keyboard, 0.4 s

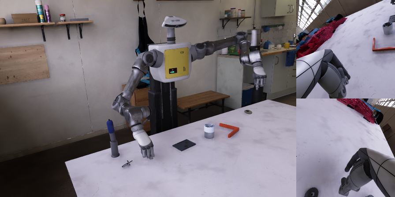R -42 641 1053, 2 99 12, 45 10 -89, 9, tips 17 33 122, 18 69 123, 6 47 80, -11 44 71. L 724 446 1525, 0 100 0, 4 0 100, 0, tips 23 -48 87, 19 -51 134, 6 -47 80, -11 -43 71. Base. Camera 1427, -2 29 96, 100 7 0

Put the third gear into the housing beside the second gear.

R> a4 r9 w50 k5 e7 j1 x1
